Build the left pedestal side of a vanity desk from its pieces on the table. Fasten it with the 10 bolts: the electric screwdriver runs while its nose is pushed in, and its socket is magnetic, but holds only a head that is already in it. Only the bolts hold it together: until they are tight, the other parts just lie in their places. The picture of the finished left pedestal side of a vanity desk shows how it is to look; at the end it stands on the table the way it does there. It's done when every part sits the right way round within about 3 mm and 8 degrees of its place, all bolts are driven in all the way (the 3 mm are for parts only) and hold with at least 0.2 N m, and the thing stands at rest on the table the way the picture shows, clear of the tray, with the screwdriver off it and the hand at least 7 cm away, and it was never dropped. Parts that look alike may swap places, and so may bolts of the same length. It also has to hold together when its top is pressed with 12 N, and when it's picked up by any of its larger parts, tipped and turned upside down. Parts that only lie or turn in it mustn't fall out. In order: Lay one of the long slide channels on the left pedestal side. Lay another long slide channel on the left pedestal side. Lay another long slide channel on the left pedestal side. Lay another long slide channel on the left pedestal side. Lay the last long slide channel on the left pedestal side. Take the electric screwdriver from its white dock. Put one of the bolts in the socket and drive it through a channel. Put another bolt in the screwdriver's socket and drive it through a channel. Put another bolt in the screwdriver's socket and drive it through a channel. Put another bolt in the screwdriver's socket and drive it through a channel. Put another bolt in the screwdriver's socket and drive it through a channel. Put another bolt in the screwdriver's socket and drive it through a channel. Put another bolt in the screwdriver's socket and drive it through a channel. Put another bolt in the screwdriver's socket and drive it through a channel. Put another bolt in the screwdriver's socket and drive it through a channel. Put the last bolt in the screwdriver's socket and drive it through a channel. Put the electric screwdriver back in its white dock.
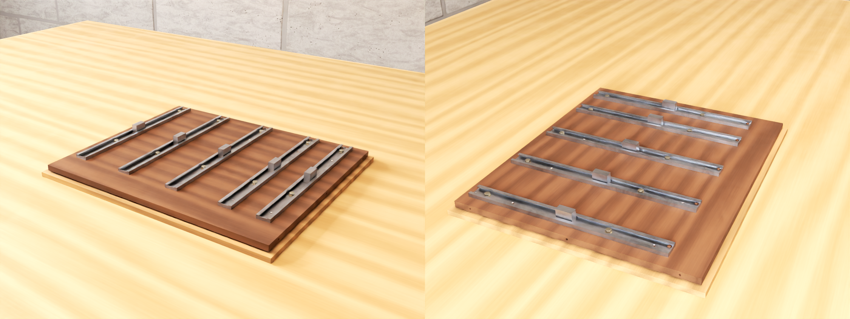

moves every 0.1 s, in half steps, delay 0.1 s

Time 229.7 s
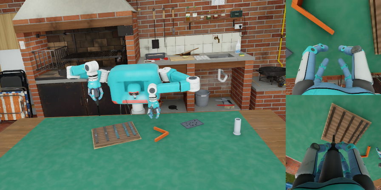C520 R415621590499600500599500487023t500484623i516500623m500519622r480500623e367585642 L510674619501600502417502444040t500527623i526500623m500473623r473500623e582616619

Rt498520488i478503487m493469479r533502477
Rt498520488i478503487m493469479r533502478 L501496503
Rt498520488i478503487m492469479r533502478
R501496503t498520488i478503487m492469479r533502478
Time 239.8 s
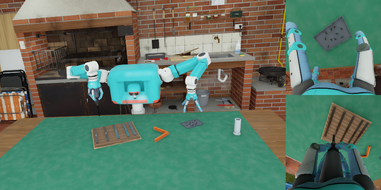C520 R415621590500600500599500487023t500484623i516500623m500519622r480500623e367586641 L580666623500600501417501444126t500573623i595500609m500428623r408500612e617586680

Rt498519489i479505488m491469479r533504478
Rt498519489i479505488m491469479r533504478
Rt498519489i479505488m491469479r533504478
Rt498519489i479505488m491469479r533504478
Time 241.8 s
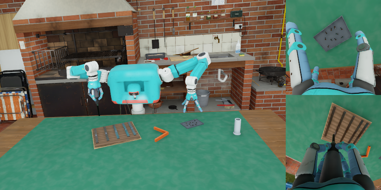C520 R415621590500600500599500487023t500483623i516500623m500519622r480500623e367586641 L580666623500600501417501444126t500573623i595500609m500428623r407500612e617586680

Rt498518489i479505488m491469479r533504478
Rt498518489i479505488m491469479r533504478
Rt498518490i479505488m491469479r533504478 Lt500498500i501500499m500502500
Rt498518490i479505488m491469479r533504478 L502500501499484502500t500490500m500510500
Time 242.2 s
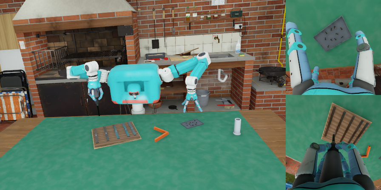C520 R415621590500600500599500487023t500483623i516500623m500519622r480500623e367586641 L580666623500600501417501444126t500573623i595500609m500428623r407500612e617586680

Rt498518490i479505488m491469479r533505478 L504504500499460502500t500488500m500512500
Rt498518490i479505488m491469479r533505478 L507508499500436500500t500489500m500511500
Rt498518490i479505488m491469479r533505478 L508512497500418500500t500492500m500511500
Rt498518490i479505488m491469479r533505478 L509514495498410499500t500494500m500511500
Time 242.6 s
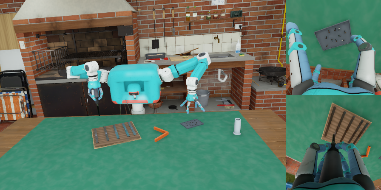C520 R415621590500600500599500487023t500483623i516500623m500519622r480500623e367586641 L581667622499600501442500419106t500560623i595500610m500440623r407500611e617586680

Rt498518490i479505488m491469479r533505478 L510516496498406499500t500495500m500511500
Rt498518490i479505488m491469479r533505478 L509514495500404500500t500495500m500511500
Rt498518490i479505488m491469479r533505478 L510514496500402500500t500493500m500512497
Rt498518490i479505488m491469479r533505478 L511514494500402500500t500492500m500512494
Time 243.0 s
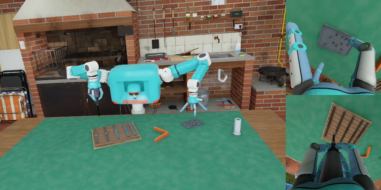C520 R415621590500600500599500487023t500483623i516500623m500519622r480500623e367586641 L584671621499600500509500400087t500553623i595500610m500453623r407500611e617587678

Rt498518490i479505488m491469479r533505478 L510516496500404500500t500492500m500512491
Rt498518490i479505488m491469479r533505478 L510516496498404499500t500492498m500512490
Rt498518490i479505488m491469479r533505478 L512514496498402499500t500493497m500511493
Rt498518490i479505488m491469479r533505478 L512512496500402500500t500491493m500511496
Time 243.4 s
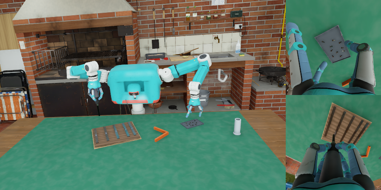C520 R415621590500600500599500487023t500483623i516500623m500519622r480500623e367586641 L586676619500600499573500432061t500543623i595500610m500469613r407500611e617589676

Rt498518490i479505488m491469479r533505478 L510512498500404500500t500489491m500510499
Rt498518490i479505488m491469479r533505478 L508520497500412500500t500488491m500513500r497500497
Rt498518490i479505488m491469479r533505478 L506528496500428500500t500490494m500511500
Rt498518490i479505488m491469479r533505478 L505536498500452500500t500493497m500506499
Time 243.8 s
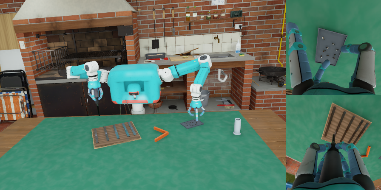C520 R415621590500600500599500487023t500483623i516500623m500519622r480500623e367586641 L588680618500600500600500493036t500530613i595500610m500481612r407500611e618591675

Rt498518490i479505488m491469479r533505478 L504538500500474500500t500494499m500505499
Rt498518490i479505488m491469479r533505478 L503534499500490500500t500495500
Rt498518490i479506488m491469479r533505478 L502528501t500495500m500502500
Rt498518490i479506488m491469479r533505478 L502514501t500494500
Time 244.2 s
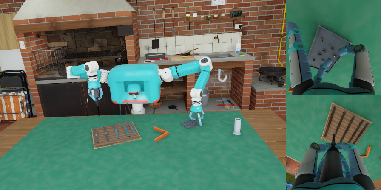C520 R415621590500600500599500487023t500483623i516500623m500519622r480500623e367586641 L589688618500600500599500511022t500523611i595500610m500487611r407500612e618595671

Rt498518490i479506488m491469479r533505478 Lt500495500
Rt498518490i479506488m491469479r533505478 L499498502t500495500
Rt498518490i479506488m491469479r533505478 Lt500495500
Rt498518490i479506488m491469479r533505478 Lt500499499m500502499
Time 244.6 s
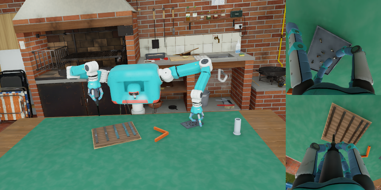C520 R415621590500600500599500487023t500483623i516500623m500519622r480500623e367586641 L589690618500600500599500510016t500516611i595500610m500487611r407500612e618597671

Rt498518490i479506488m491469479r533505478 Lt500497498i500500499m500506497r498500498
Rt498518490i479506488m491469479r533505478 Lt500495496i497500502m500510494r501500501
Rt498518490i479506488m491469479r533505478 Li495500504m500509494r503500503
Rt498518490i479506488m491469479r533505478 Lt500500502i502500498m500496503r498500498
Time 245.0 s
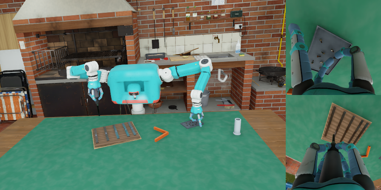C520 R415621590500600500599500487023t500483623i516500623m500519622r480500623e367586641 L589690618500600500599500510008t500513609i593500612m500492609r408500612e618597671

Rt498518490i479506488m491469479r533505478 Lt500502503i504500497r496500497
Rt498518490i479506488m491469479r533505478 Lm500492505r494500495
Rt498518490i479506488m491469479r533505478
Rt498518490i479506488m491469479r533505478 Li503500497
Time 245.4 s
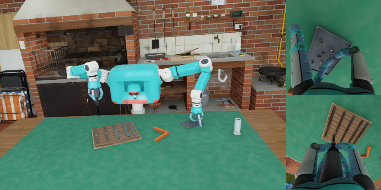C520 R415621590500600500599500487023t500483623i516500623m500519622r480500623e367586641 L589690618500600500599500510011t500513611i592500612m500489611r405500610e618597671

Rt498518490i479506488m491469479r533505478 Li503500497
Rt498518490i479506488m491469479r533505478 L501500503i503500497
Rt498518490i479506488m491469479r533505478 L501504503i502500498
Rt498518490i479506488m491469479r533505478 L501508503
Rt498518490i479506488m491469479r533505478 L501508503
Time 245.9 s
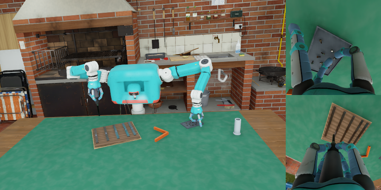C520 R415621590500600500599500487023t500483623i516500623m500519622r480500623e367586641 L589691618500600500599500510012t500513611i593500612m500488611r404500609e618597670

Rt498518490i479506488m491469479r533505478 L503508503i502500498
Rt498518490i479506488m491469479r533505478 L502508505i502500498
Rt498518490i479506488m491469479r533505478 L500508504i502500498
Rt498518490i480506488m491469479r533505478 L499508502
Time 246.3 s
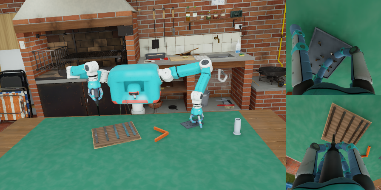C520 R415621590500600500599500487023t500483623i516500623m500519622r480500623e367586641 L590693618500600500599500510012t500513611i591500613m500488611r404500609e619598670

Rt498518490i480506488m491469479r533505478 L501508503
Rt498518490i479506488m492469479r533505478 L501506503i504500497
Rt498518490i479506488m492469479r533505478 L501504503
Rt498518490i479506488m492469479r533505478 L501496503
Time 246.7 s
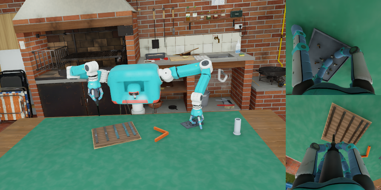C520 R415621590500600500599500487023t500483623i516500623m500519622r480500623e367586641 L589696619500600500599500510012t500513611i590500614m500488611r404500609e619600669

Rt498518490i479506488m492469479r533505478 L499496502i503500497
Rt498518490i479506488m492469479r533505478 Li503500497m500499501
Rt498518490i479506488m492469479r533505478 Li503500497
Rt498518490i479506488m492469479r533505478 Li502500498
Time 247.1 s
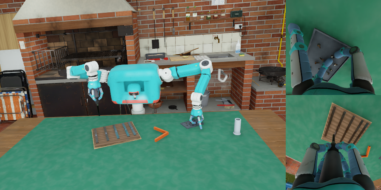C520 R415621590500600500599500487023t500483623i516500623m500519622r480500623e367586641 L589696619500600500599500510011t500513611i593500612m500488611r404500609e619600669

Rt498518490i479506488m492469479r533505478
Rt498518490i479506488m492469479r533505478
Rt498518490i479506488m492469479r533505478 Li502500498
Rt498518490i479506488m492469479r533505478 L502498501t500495500i505500496m500504500
Rt498518490i479506488m492469479r533505478
Rt498518490i480506488m492469479r533505478 L502500501m500505500
Rt498518490i480506488m492469479r533505478 Lt500495500m500505500
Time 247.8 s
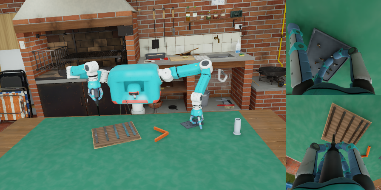C520 R415621590500600500599500487023t500483623i516500623m500519622r480500623e367586641 L589696618500600500599500510004t500509611i594500610m500491611r404500609e619600669

Rt498518490i479506488m492469479r533505478 L499500502m500504501
Rt498518490i479506488m492469479r533505477 Lt500496501m500504501
Rt498517490i480506488m492469479r533505477 Lt500500499m500501499
Rt498517490i480506488m492469479r533505478 Li498500502m500502498r502500502
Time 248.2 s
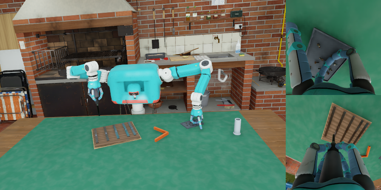C520 R415621590500600500599500487023t500483623i516500623m500519622r480500623e367585641 L589695618500600500599500510000t500506611i596500609m500494611r404500609e619600669

Rt498517490i479506488m492469479r533505478 Li497500503r504500503
Rt498517490i479506488m492469479r533505478 Lt500499499i496500503m500501499
Rt498517490i479506488m492469479r533505478 Lr503500503
Rt498517490i480506488m492469479r533505478 Li498500502r505500504
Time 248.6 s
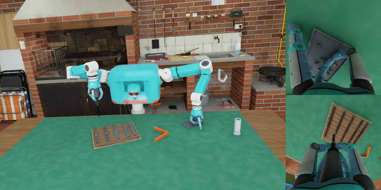C520 R415621590500600500599500487023t500483623i516500623m500519622r480500623e367586641 L589696618500600500599500510000t500506610i592500612m500495610r408500612e619600669

Rt498517490i480506488m492469479r533505478 L501498503i496500503r505500504
Rt498517490i479506488m492469479r533505478 Lr503500502
Rt498517490i479506488m492469479r533505478 Li498500502
Rt498517490i480506488m492469479r533505478 Li498500501
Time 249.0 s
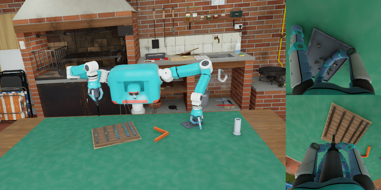C520 R415621590500600500599500487023t500483623i516500623m500519622r480500623e367586641 L589696618500600500599500510000t500506610i590500614m500494610r410500614e619600669

Rt498517490i480506488m492469479r533505478 Lr503500502
Rt498517490i480506488m492469479r533505478 Li499500500r504500503
Rt498517490i480506488m492469479r533505478 Li497500502
Rt498517490i480506488m492469479r533505478
Rt498517490i480506488m492469479r533505478 Lr503500502
Rt498517490i480506488m492469479r533505478
Rt498517490i480506488m492469479r533505478 Lt500499500
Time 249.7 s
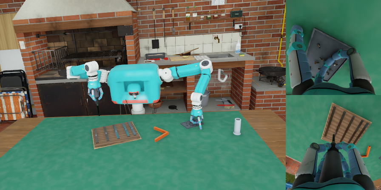C520 R415621590500600500599500487023t500483623i516500623m500519622r480500623e367586641 L589696618500600500599500510000t500506610i589500614m500494610r411500614e619600669

Rt498517491i480506489m492469479r533505478
Rt498517491i480506489m492469479r533505478 Lm500502499
Rt498517491i480506489m492469479r533505478
Rt498517490i480506488m492469479r533505478
